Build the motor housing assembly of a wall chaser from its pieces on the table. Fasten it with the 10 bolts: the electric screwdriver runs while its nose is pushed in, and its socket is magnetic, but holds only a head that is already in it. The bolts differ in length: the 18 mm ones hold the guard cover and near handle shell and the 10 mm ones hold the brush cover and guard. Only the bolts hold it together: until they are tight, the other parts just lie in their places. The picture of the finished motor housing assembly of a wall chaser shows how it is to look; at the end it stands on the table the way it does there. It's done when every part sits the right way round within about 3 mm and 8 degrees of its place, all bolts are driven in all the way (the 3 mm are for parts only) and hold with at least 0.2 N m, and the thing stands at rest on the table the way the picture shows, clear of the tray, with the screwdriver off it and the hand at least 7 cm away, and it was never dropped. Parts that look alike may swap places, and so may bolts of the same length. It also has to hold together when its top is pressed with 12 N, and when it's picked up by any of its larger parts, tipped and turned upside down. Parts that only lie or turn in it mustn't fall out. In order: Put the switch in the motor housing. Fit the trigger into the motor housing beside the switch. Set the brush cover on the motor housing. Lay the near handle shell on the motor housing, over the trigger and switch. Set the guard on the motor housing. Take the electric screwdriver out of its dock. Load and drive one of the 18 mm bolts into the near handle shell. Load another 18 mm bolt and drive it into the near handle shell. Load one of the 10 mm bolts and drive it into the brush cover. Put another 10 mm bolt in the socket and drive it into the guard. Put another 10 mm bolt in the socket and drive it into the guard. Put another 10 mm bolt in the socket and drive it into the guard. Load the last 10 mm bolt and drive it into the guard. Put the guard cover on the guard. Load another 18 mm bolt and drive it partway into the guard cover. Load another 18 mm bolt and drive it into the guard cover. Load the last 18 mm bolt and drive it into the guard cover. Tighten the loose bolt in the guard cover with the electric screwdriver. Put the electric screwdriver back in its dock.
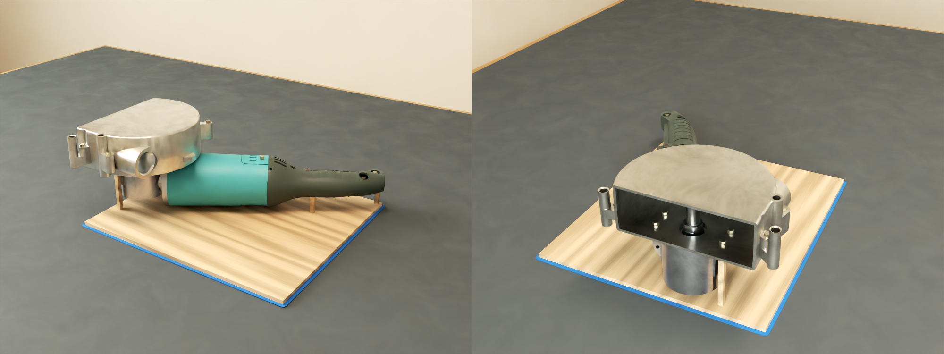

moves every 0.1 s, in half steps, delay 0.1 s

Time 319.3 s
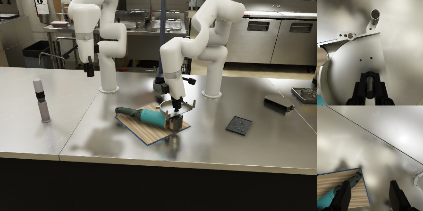C529 R420605519500600500455500589060e426529625 L525633492518598509544500410012e579534561

L500498500
L500502500
L500504500
L499504502
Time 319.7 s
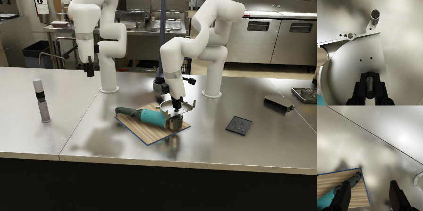C529 R420605519500600500455500589060e426529625 L525633492518598509544500410012e579534561

L500506500
L502508501
L502512501
L502514501
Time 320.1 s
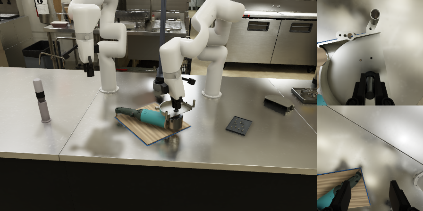C529 R420605519500600500455500589060e426529625 L524633492518598509544500410012e579534561

L502498501
hold
hold
hold
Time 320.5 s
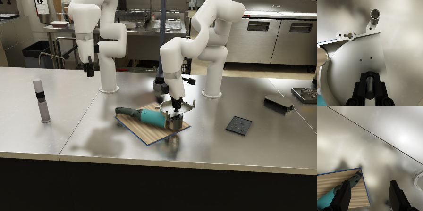C529 R420605519500600500455500589060e426529625 L524634492518598509544500410012e579534561

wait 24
L500496500
hold
L500494500
L500494500
L500492500
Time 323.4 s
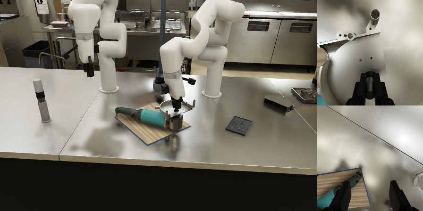C529 R420605519500600500455500589060e426529625 L525633492518598509544500410012e579534561

L498492499501500498500
L497494501502502496500
L497498501
L497500501
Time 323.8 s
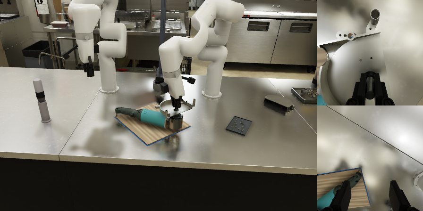C529 R420605519500600500455500589060e426529625 L524632492520597510543500410012e578534561

L496500498
L497502501
L500504500
L500504500
